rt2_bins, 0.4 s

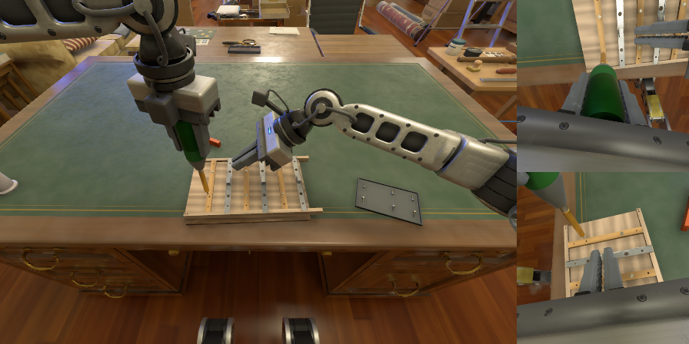R 438 44 109, -3 76 -64, 100 5 1, 5. L 395 116 200, 0 1 -100, -31 -95 -1, 38. Base. Head 0 50. Camera 117 0 459, 64 0 -77, 0 -100 0

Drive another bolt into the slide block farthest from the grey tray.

0 128 128 128 128 128 128 237 128 128 122 128 128 128 255 128 128 128 128 128
